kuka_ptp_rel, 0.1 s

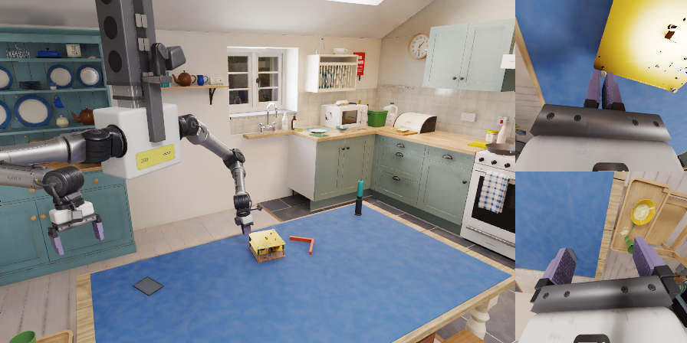R joints 73 102 -78 128 84 -76 37, 330 -499 453, 17 -3 -98, -17 -99 0, 94. L joints 13 55 -58 109 32 -73 113, 323 324 102, 7 12 -99, 86 -52 0, 8. Torso joints 697. Base. Camera 1170 -912 912, -51 80 -31, 85 53 -1

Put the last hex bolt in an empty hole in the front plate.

L: PTP_REL {A1 0.02, A2 -0.17, A3 -0.03, A4 -0.25, A5 -0.05, A6 0.08, A7 -0.07}
L: GRIP(0.2)
